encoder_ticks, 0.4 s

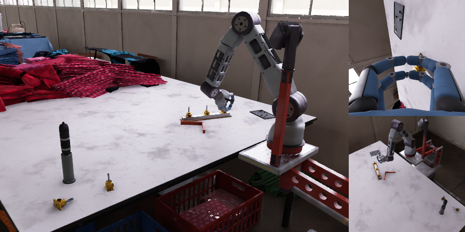R joints -12 30 130 -75 62 -20, 753 -127 98, 13 -85 -52, -2 52 -86, 0, tips 18 -8 130, 18 7 130, -18 10 131, -18 -10 131. Torso joints 297. Base. Camera -363 1299 635, 70 -63 -33, -66 -75 2
1915,2386,3523,1198,2755,1819,0,18,-8,130,18,7,130,-18,10,131,-18,-10,131,297,0,0,2048

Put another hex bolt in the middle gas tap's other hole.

1894,2399,3500,1203,2795,1629,0,18,-7,129,18,6,129,-18,6,129,-18,-5,129,297,0,0,2048
